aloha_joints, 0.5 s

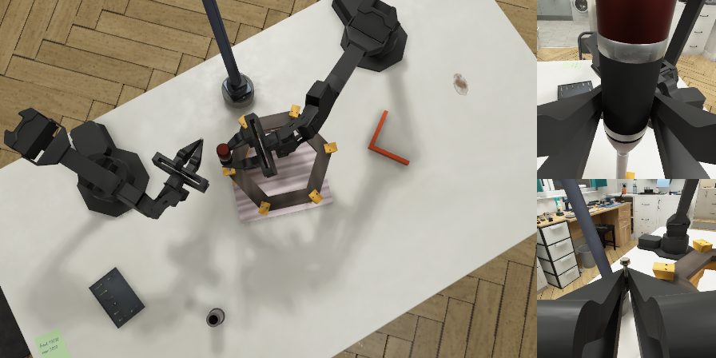R joints 28 -17 135 81 88 62, 165 -185 265, -50 85 -15, 86 51 2, 2. L joints 62 27 57 60 45 116, 252 -151 344, -19 -94 -27, -98 20 0, 30. Camera 515 -192 1414, -16 10 -98, 50 87 0
[1.077, 0.471, 0.995, 1.054, 0.783, 2.021, 0.45, 0.493, -0.303, 2.348, 1.422, 1.533, 1.075, 0.03]

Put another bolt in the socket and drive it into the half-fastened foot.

[1.077, 0.487, 0.942, 1.016, 0.809, 2.070, 0.38, 0.493, -0.304, 2.348, 1.422, 1.533, 1.075, 0.00]
